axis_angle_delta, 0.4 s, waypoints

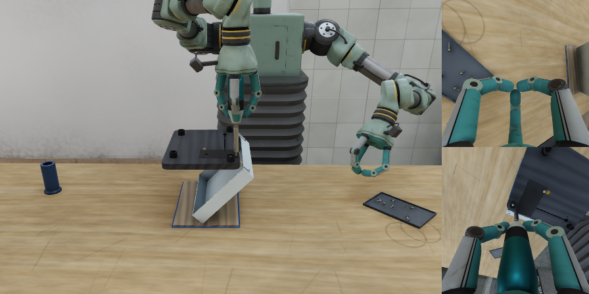R 618 -86 279, -1 2 -100, -99 12 1, 23, tips 0 -19 146, 19 12 146, -14 8 146. L 523 233 86, 43 -44 -79, 38 -71 60, 7, tips 0 11 133, 10 -6 132, -10 -5 132. Base. Camera 1416 -90 515, -93 -4 -37, -4 100 -1

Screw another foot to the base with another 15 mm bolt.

right position: 0.0 0.0 0.0; rotation: -0.20 0.22 -0.96 0.5; gripper: 0.8; thumb: 0.0 2.5 -1.5; index: -3.3 -2.0 -2.5; middle: 3.0 -1.7 -2.3
left position: -0.3 4.7 -1.4; rotation: 0.27 0.75 0.61 23.6; gripper: 0.8; thumb: 0.0 0.1 -0.1; index: 0.1 -0.1 0.0; middle: -0.1 -0.1 0.0
base: 0.0 0.0 0.0
